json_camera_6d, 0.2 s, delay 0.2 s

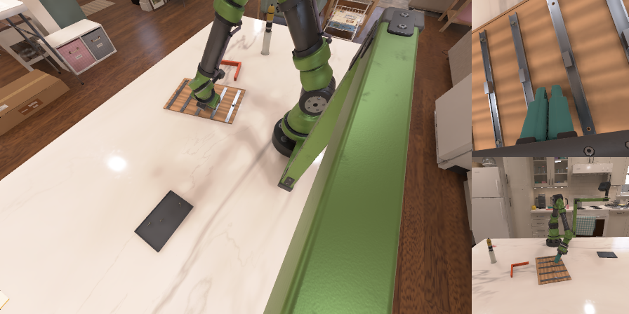R -113 -223 707, -6 -6 100, 89 45 8, 6. Camera 530, 0 -50 -87
{"arm": {"position": [-0.113, -0.223, 0.707], "rotation": [0.452, -0.891, -0.029, 0.890, 0.449, 0.081], "gripper": 0.006}}

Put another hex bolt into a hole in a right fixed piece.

{"arm": {"position": [-0.114, -0.223, 0.707], "rotation": [0.451, -0.892, -0.028, 0.891, 0.448, 0.081], "gripper": 0.011}}
